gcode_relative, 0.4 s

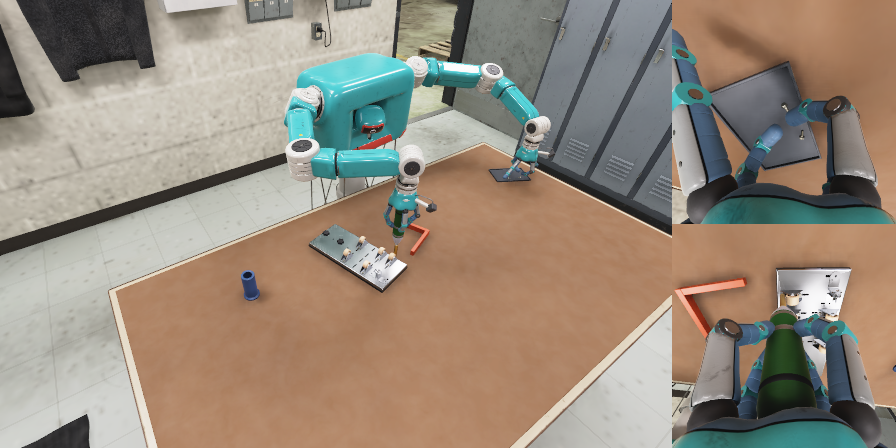R 520 -268 169, -2 -3 -100, -58 -81 4, 28, tips 0 -21 122, 22 0 122, 0 20 123, -19 0 122. L 502 507 26, 0 0 -100, 98 -17 0, 10, tips 0 12 111, 96 0 109, 0 -11 111, -95 0 110. Base. Camera 1071 -954 895, -60 48 -65, 63 78 0

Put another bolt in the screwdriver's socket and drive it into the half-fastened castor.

T1 G91 G1 X-0.1 Y0.1 Z-8.1 A0.0 B0.0 C0.0 S12.8
T2 G91 G1 X0.0 Y0.0 Z0.0 A0.0 B0.0 C0.0 S9.7
